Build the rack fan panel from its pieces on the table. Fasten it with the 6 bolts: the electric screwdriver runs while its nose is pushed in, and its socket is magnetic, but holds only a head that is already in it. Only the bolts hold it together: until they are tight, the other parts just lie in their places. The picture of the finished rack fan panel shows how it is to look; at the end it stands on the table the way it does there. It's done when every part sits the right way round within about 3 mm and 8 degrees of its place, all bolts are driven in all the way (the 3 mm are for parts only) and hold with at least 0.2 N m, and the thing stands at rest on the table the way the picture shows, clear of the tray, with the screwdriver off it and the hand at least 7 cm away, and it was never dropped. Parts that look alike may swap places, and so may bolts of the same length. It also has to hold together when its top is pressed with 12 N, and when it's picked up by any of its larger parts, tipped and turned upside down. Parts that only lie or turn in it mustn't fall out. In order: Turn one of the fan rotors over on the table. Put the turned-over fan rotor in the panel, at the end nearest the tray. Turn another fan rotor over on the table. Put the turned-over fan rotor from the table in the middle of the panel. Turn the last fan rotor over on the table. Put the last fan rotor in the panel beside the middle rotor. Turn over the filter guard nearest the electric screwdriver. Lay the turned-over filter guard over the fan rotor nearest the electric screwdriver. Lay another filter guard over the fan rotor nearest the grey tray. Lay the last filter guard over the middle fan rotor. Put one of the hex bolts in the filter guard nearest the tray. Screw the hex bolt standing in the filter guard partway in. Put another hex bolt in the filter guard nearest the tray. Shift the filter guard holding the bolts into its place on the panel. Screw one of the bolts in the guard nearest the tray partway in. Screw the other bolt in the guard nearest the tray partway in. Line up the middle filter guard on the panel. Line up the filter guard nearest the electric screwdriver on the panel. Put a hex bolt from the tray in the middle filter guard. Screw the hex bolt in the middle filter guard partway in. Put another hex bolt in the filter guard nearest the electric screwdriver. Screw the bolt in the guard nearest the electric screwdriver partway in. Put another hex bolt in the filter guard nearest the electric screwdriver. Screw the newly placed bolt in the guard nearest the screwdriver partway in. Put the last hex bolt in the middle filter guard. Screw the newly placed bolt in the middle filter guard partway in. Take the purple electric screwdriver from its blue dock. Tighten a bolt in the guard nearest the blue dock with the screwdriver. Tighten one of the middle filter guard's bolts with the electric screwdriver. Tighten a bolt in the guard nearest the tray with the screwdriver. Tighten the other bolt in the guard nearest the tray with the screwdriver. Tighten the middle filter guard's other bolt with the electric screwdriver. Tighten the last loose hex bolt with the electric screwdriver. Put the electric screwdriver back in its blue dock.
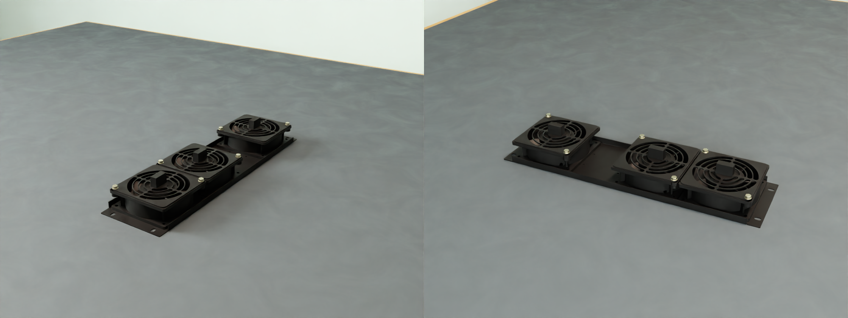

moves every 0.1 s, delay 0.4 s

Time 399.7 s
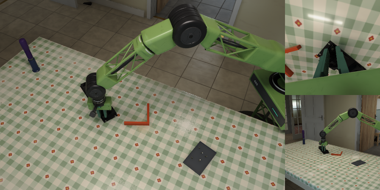C551 R450765425500600498400500505020e542636441

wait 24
R500500500500494500500
R501500500500484500500
R500499500500473500500
R500499500500464500500
R500500500500460500500
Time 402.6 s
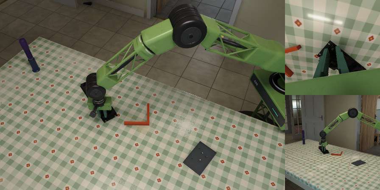C551 R450765425500600499400500504020e542636441

R500500500500459500500
R500500500500459500500
R500500500500459500500
R500500500500459500500
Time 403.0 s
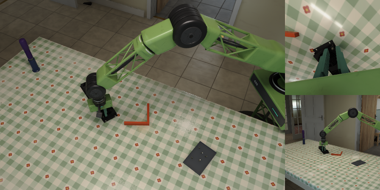C551 R450765426501600499408500461020e542635441

R500500500500459500500
R500500501500459500500
R500500501500459500500
R500500500500459500500
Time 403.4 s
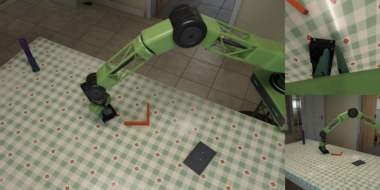C551 R450765426501600499441500419020e542635441

R500500500500459500500
R500501500500459500500
R500501500500459500500
R500500500500459500500
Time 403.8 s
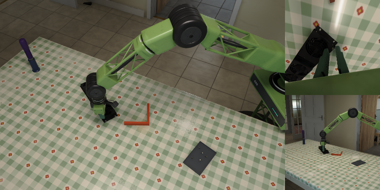C551 R450765427502600499506499400020e542635441

R500500500500459500500
R500500501500459500494
R500502500500464500500
R500503500500472500500
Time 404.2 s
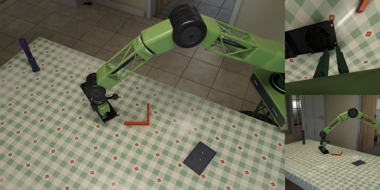C551 R449765428502600500562499422020e542636441

R500504500500483500500
R500504500
R500503500
R500503499
